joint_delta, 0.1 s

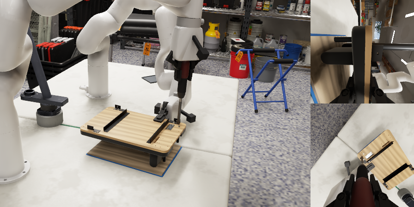R joints 18 19 22 85 -10 80 89, 516 -11 279, 0 -7 -100, -74 -67 4, 33. L joints 7 39 6 123 92 83 -72, 447 -7 84, -13 -99 -3, -1 -3 100, 23. Camera 670 -1010 610, -22 89 -40, 96 26 5

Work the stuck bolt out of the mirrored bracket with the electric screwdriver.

R497496500509504491498467 L506491499502500487506477
